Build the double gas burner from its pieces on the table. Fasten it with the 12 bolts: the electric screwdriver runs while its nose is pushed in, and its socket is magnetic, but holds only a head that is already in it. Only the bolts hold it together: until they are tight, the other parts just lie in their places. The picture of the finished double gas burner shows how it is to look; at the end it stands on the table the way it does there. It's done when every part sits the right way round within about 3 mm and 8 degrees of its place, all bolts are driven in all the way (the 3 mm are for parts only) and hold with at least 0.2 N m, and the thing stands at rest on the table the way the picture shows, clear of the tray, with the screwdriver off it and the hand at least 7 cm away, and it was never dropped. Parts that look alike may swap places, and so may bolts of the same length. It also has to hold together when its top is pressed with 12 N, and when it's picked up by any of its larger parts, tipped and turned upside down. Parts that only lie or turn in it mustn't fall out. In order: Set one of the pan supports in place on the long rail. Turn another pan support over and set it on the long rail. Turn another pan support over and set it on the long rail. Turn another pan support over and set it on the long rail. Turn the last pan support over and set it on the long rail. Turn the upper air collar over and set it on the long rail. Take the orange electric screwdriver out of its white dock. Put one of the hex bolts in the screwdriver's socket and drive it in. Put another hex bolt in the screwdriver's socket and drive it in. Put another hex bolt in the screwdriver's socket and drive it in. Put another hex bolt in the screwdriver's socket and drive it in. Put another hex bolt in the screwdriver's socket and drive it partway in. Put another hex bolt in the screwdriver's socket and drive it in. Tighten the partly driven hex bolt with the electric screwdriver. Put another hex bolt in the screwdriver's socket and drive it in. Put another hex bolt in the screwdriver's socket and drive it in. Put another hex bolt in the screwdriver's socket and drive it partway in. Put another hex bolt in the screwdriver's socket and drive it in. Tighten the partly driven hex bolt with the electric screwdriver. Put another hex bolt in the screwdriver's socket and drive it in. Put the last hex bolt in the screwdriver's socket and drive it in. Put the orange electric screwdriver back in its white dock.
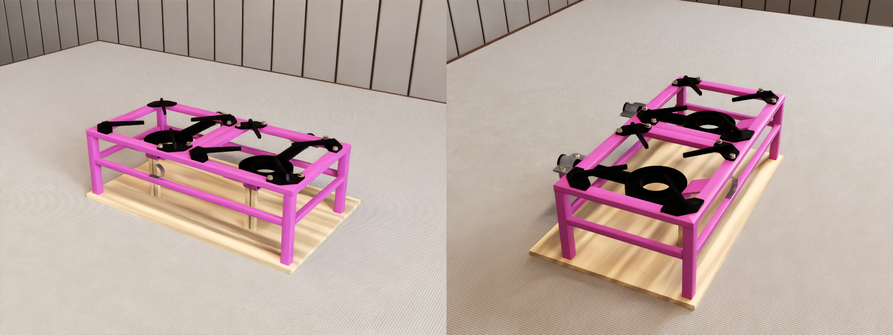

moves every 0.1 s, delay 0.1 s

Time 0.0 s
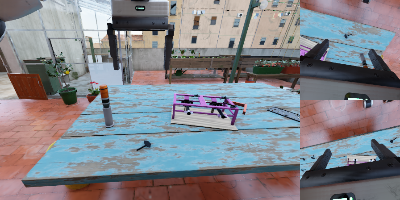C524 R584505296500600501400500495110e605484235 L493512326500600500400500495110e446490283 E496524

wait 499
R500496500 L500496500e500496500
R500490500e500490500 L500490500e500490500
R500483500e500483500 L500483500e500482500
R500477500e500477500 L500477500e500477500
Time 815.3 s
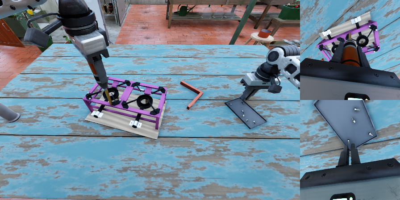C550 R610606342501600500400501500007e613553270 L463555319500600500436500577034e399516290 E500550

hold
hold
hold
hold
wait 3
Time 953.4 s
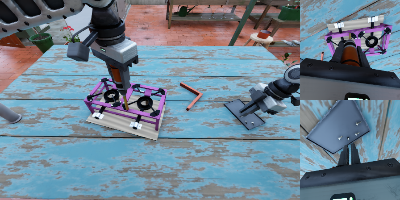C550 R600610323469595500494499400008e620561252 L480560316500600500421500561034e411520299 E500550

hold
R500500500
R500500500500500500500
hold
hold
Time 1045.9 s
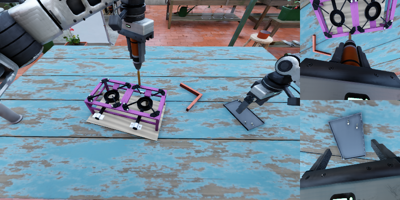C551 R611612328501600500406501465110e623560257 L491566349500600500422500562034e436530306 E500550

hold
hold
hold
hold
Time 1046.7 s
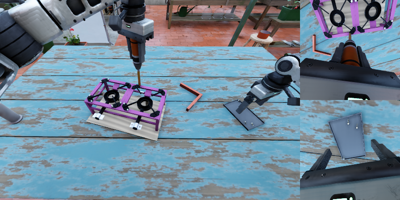C551 R611612328501600500406501465110e623560257 L491566349500600500422500562034e436530306 E500550

hold
hold
hold
hold
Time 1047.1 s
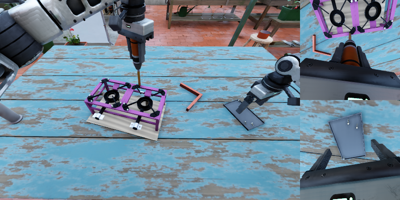C551 R611612328501600500406501465110e623560257 L491566349500600500422500562034e436530306 E500550

hold
hold
hold
hold
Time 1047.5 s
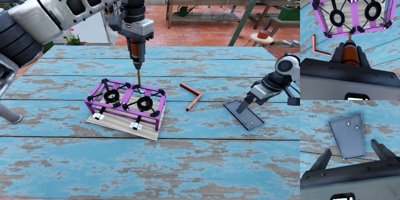C551 R611612328501600500406501465110e623560257 L491566349500600500422500562034e436530306 E500550

hold
hold
hold
hold
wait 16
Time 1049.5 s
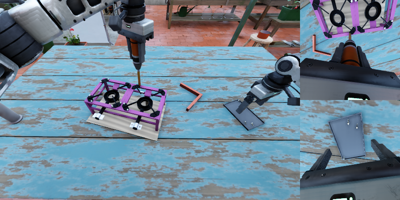C551 R611612328501600500406501465110e623560257 L491566349500600500422500562034e436530306 E500550

hold
hold
hold
hold
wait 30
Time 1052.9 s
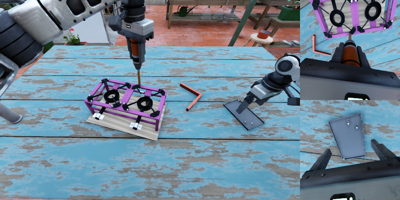C551 R611612328501600500406501465110e623560257 L491566349500600500422500562034e436530306 E500550

hold
hold
hold
hold
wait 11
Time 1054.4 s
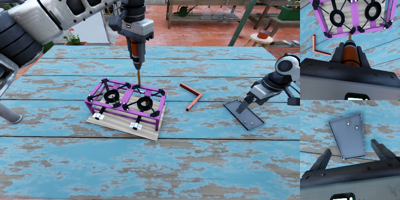C551 R611612328501600500406501465110e623560257 L491566349500600500422500562034e436530306 E500550

hold
hold
hold
hold
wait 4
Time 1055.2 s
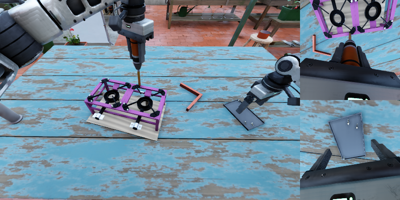C551 R611612328501600500406501465110e623560257 L491566349500600500422500562034e436530306 E500550

hold
hold
hold
hold
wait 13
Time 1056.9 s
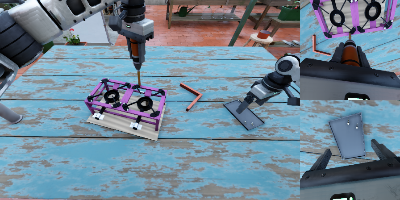C551 R611612328501600500406501465110e623560257 L491566349500600500422500562034e436530306 E500550

hold
hold
hold
hold
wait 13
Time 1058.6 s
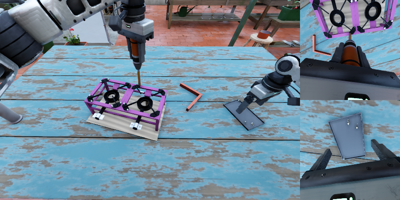C551 R611612328501600500406501465110e623560257 L491566349500600500422500562034e436530306 E500550

hold
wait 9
R500504501 L500501500
R500510501 L500499500
R500517500 L500495500
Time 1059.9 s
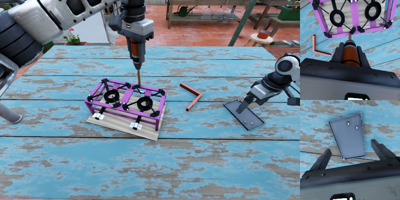C551 R611612328501600500406501465110e623560257 L491566349500600500422500562034e436530306 E500550

R500521500 L500492500
R500519501 L500485501
R500515500 L501482501
R500511500 L501484501
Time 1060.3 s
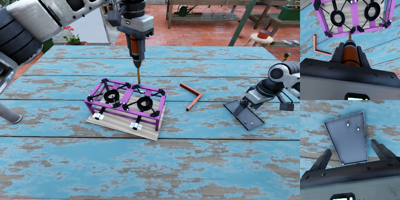C551 R611620328501600500406501465110e622563257 L491563349500600500422500562034e437528306 E500550

R500508500500501500500 L501488501
L500493501
R500501500500500500460 L500496500
R500500500500500500460
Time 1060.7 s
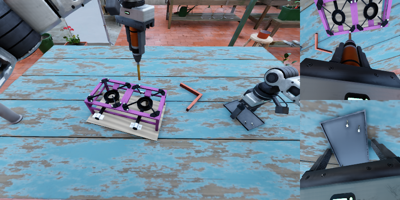C551 R611624328501600500406501466110e621564257 L491558350500600500422500562034e438526306 E500550

R500500500500500500460
R500500500500500500490
R500500499500500500490
R500500499500500500490
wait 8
Re498506499 Le507520502
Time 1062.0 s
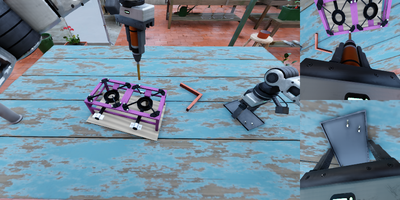C551 R611624328501600500406501466096e621564257 L491558350500600500422500562034e438525306 E500550

hold
L500501500500500500500
hold
hold
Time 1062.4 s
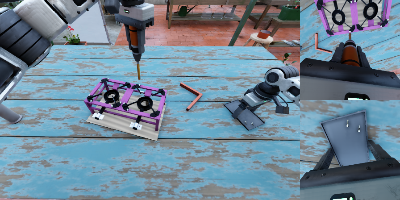C551 R611623328501600500406501466096e621565257 L491558350500600500422500562034e440530306 E500550

hold
L500499499
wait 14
R500499500
R499497500
R499494500500499500500
R498489499500497500500
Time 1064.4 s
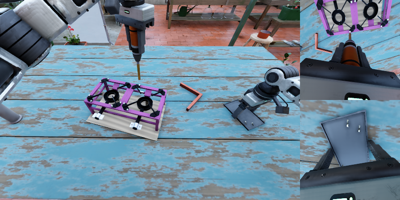C551 R611623328501600500406501466096e621565257 L491558350500600500422500562034e440530306 E500550

R497485499500494500500
R496483498501489500500
R495486497501485500500
R494491495500482500500
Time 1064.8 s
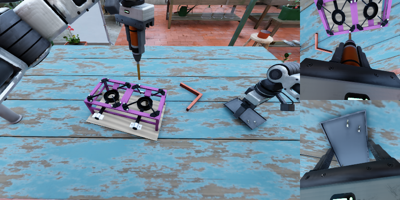C551 R609619327501600500411501454096e622564256 L491558349500600500422500562034e440530306 E500550

R493495494500480500500
R493497494500480500500
R492497494500480500500
R492496494500479500500
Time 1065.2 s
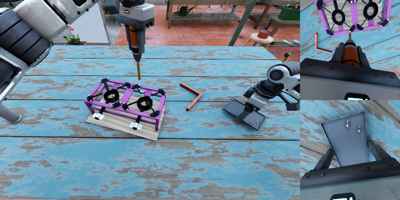C551 R606618325501600500428501430096e623562255 L491558349500600500422500562034e440530306 E500550

R492496494500479500500
R492496494500479500500
R492496494500480500500
R492496494500480500500
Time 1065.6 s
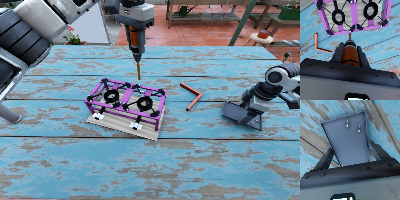C551 R603618323501600500454500411096e624561254 L491558349500600500422500562034e440530306 E500550

R492497494500479500500
R492497494500479500500
R492496494500479500500
R492496493500480500500
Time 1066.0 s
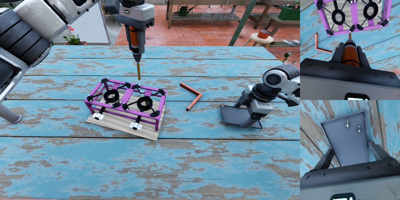C551 R599618320501600500484500401096e625560253 L491558349500600500422500562034e440530306 E500550

R492497493500480500500
R493497494500479500500
R492496495500479500500
R492496495500480500500
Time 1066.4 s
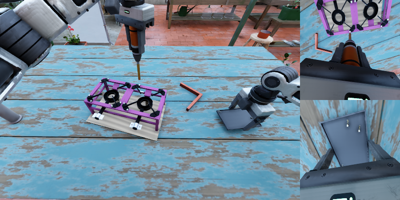C551 R596617318501600500515500401096e625559252 L491558349500600500422500562034e440530306 E500550

R492497494500480500500
R494498494501482500500
R495500494501485500500
R496502496500489500500
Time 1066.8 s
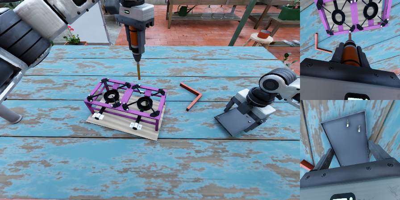C551 R593618315500600501542500409096e626558251 L491558349500600500422500562034e440530306 E500550

R497503498500493500500
R498504500500497500500
R499506499
R500506500
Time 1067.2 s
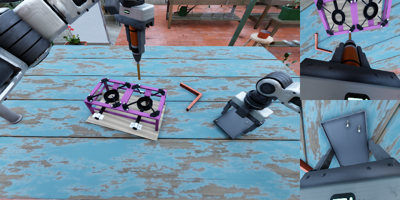C551 R592620315500600500550500414096e626558251 L491558349500600500422500562034e440530306 E500550

R501504500
R500501500
R500500499
hold
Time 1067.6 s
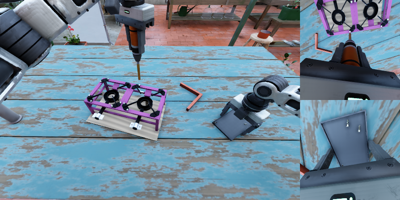C551 R592623315500600500550500413096e625560251 L491558349500600500422500562034e440530306 E500550

R500498500
hold
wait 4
R500498500500500500514
R500500500
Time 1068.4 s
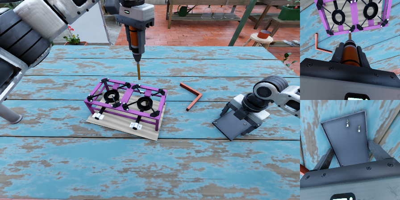C551 R592623315500600501550500413096e625560251 L491558349500600500422500562034e440530306 E500550

hold
hold
hold
hold
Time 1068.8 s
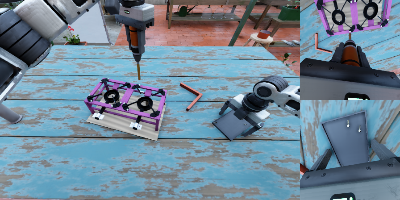C551 R593623315500600501550500413110e625560251 L491558349500600500422500562034e440530306 E500550

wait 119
R500499500
R500496500
R500492500500501500460
R501489500500506500460
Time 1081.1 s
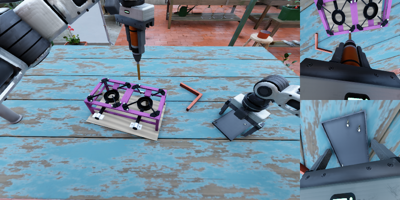C551 R592622315500600500550500413107e625560251 L491558350500600500422500562034e440530306 E500550

R502489501500512500460
R503490501500519500460
R503492501500526500460
R505495502500533500475
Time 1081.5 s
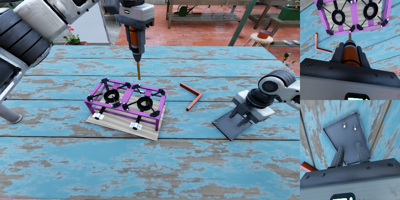C551 R593618315501600501530501405025e626558251 L491558350500600500422500562034e440530306 E500550

R506497502499536500500
R506498502500537500500
R506499502500537500500
R507499502500537500500
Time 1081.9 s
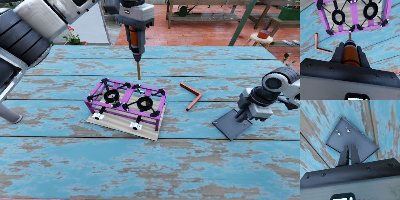C551 R596617316501600500478501403008e626558250 L491558349500600500422500562034e440530306 E500550

R506499503500537500500
R506499503500537500500
R506499502500537500500
R506499502500537500500
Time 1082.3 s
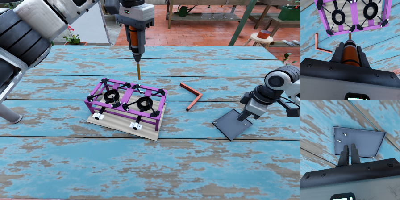C551 R599616317501600500430501429008e626559250 L491558350500600500422500562034e440530306 E500550

R507498502500538500500
R507498502500538500500
R506499502500537500500
R506499502500537500500
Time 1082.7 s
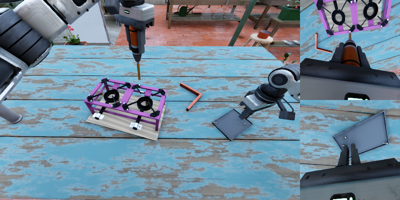C551 R601615318501600500403501477008e625560250 L491558349500600500422500562034e440530306 E500550

R507498502500537500500
R507498502500537500500
R506498502500537500500
R506498502500537500500
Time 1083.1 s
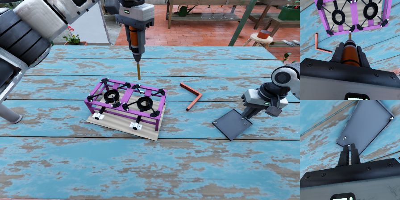C551 R604615319501600500405501531008e625562250 L491558350500600500422500562034e440530306 E500550

R506499502500537500500
R506499503500537500500
R506499503500537500500e499501502
R506500502500535500500
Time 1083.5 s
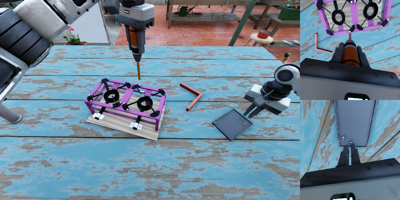C551 R607614320501600499435501576008e624563250 L491558350500600500422500562034e440530307 E500550

R505502502500530500500
R504504501500523500500
R503505500500516500500
R501505500500508500500
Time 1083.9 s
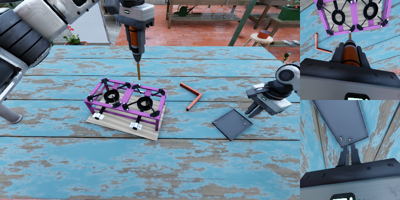C551 R609615321500600499471501596008e623564251 L491558350500600500422500562034e440530306 E500550

R500504500500503500500
R500502500
hold
hold
R500500500
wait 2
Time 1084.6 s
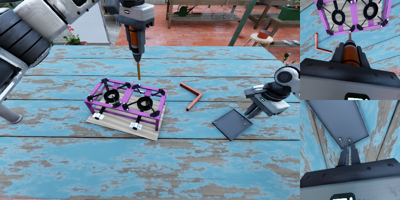C551 R609617321500600499475501597008e623565250 L491558350500600500422500562034e440530306 E500550

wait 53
R500500500500500500503
R499501500
R497504499
R494507499500499500500
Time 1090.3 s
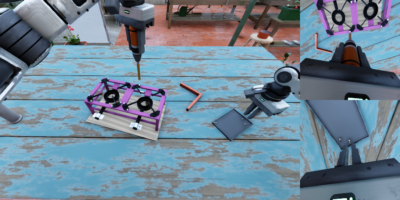C551 R609617321500600499475501597011e623565251 L491558350500600500422500562034e440530306 E500550

R492509498
R493509499
R495509499
R498507500
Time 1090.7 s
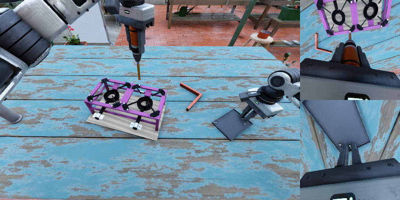C551 R606621320500600499475501597011e622567250 L491558350500600500422500562034e440530306 E500550

R500505500
hold
R500501499500500500496
hold
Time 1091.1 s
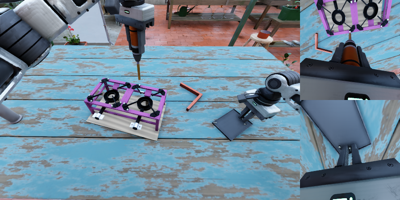C551 R606623320500600499475501597011e622568250 L491558350500600500422500562034e440530306 E500550

hold
hold
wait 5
Re496508499
hold
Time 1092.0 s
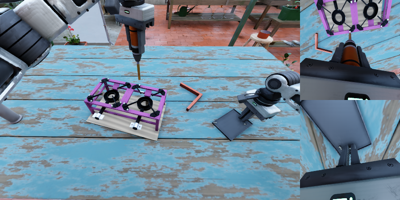C551 R606623320500600499475501597007e622568250 L491558350500600500422500562034e440530306 E500550

hold
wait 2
R500498500
R500496500
R499494500
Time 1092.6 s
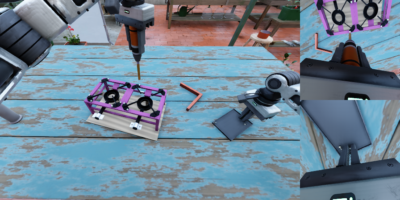C551 R606622320500600499475501597007e621570250 L491558350500600500422500562034e440530306 E500550

R496495499
R492497498
R490500498
R492503498
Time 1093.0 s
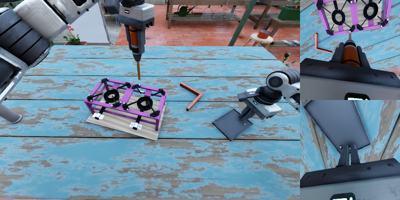C551 R604620320500600499475501597007e621569250 L491558350500600500422500562034e440530306 E500550

R495505499
R498505499
R500504500
hold
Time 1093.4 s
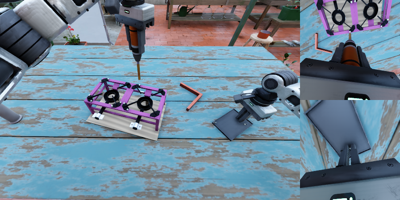C551 R601622319500600499475501597007e620571250 L491558350500600500422500562034e440530306 E500550

R500500500500500500507
hold
hold
hold
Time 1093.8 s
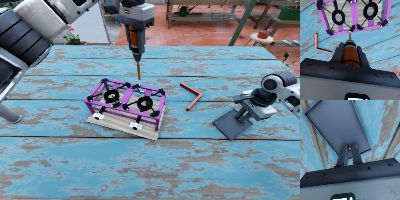C551 R602622319500600499475501597014e620571250 L491558350500600500422500562034e440530306 E500550

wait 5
Re495509499
hold
hold
hold
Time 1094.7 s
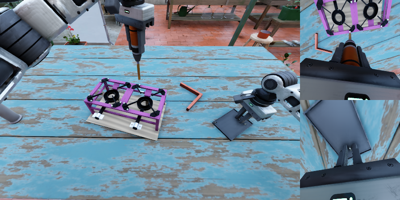C551 R602622319500600499475501597014e619573250 L491558350500600500422500562034e440530306 E500550

R500497500
R501494500
R504491501
R507490502
R508491502
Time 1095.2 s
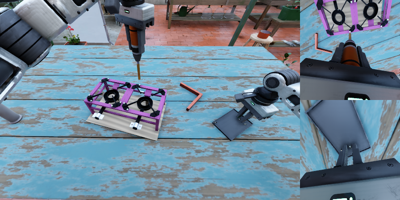C551 R602620319500600499475501597014e619572250 L491558350500600500422500562034e440530306 E500550

R506493501
R503496501
hold
R500500500
